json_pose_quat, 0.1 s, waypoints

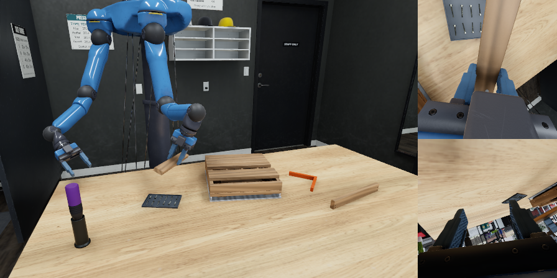R 517 134 859, -6 77 -64, -96 12 23, 70. L 316 525 921, 26 -35 -90, 24 -88 41, 37. Base. Camera 1064 1186 1317, -80 -52 -30, -54 84 -1
{"right": {"position": [0.517, 0.134, 0.859], "rotation": [0.236, -0.562, 0.710, 0.352], "gripper": 0.070}, "left": {"position": [0.316, 0.525, 0.921], "rotation": [0.198, 0.963, 0.147, 0.106], "gripper": 0.037}, "base": [0.000, 0.000, 0.000]}

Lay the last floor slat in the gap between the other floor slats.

{"right": {"rotation": [0.233, -0.563, 0.712, 0.349]}, "left": {"position": [0.250, 0.590, 0.927], "rotation": [0.119, 0.988, -0.041, 0.086], "gripper": 0.000}}
